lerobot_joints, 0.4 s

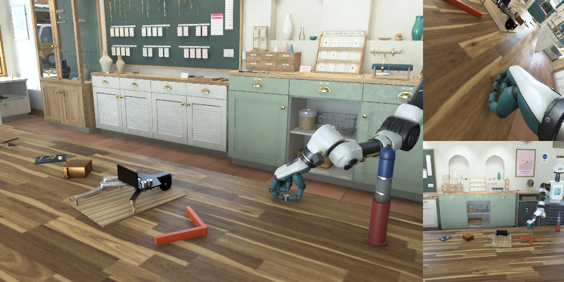R joints 36 8 61 -25 -72 59, 592 -389 -4, -1 -1 -100, 52 -85 0, 4, tips 18 32 106, 18 59 108, 7 44 65, -10 41 59, -21 40 53. Torso joints 308. Base. Camera 1446 240 474, -64 -72 -27, -75 66 0
{"j1.pos": 35.8, "j2.pos": 8.0, "j3.pos": 60.6, "j4.pos": -24.6, "j5.pos": -72.2, "j6.pos": 58.7, "grip.pos": 4, "thumb_x.pos": 17.7, "thumb_y.pos": 32.2, "thumb_z.pos": 106.4, "index_x.pos": 18.4, "index_y.pos": 59.0, "index_z.pos": 108.0, "middle_x.pos": 6.5, "middle_y.pos": 43.7, "middle_z.pos": 65.5, "ring_x.pos": -9.8, "ring_y.pos": 41.1, "ring_z.pos": 58.5, "little_x.pos": -21.2, "little_y.pos": 40.3, "little_z.pos": 52.9, "t1.pos": 308.0, "forward.pos": 0.0, "left.pos": 0.0, "turn_left.pos": 0.0}

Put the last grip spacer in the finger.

{"j1.pos": 35.9, "j2.pos": 8.0, "j3.pos": 62.2, "j4.pos": -24.4, "j5.pos": -73.8, "j6.pos": 58.0, "grip.pos": 0, "thumb_x.pos": 17.3, "thumb_y.pos": 34.0, "thumb_z.pos": 105.0, "index_x.pos": 19.3, "index_y.pos": 53.7, "index_z.pos": 105.6, "middle_x.pos": 6.5, "middle_y.pos": 44.1, "middle_z.pos": 64.8, "ring_x.pos": -9.9, "ring_y.pos": 41.6, "ring_z.pos": 58.0, "little_x.pos": -21.2, "little_y.pos": 41.1, "little_z.pos": 52.4, "t1.pos": 308.0, "forward.pos": 0.0, "left.pos": 0.0, "turn_left.pos": 0.0}
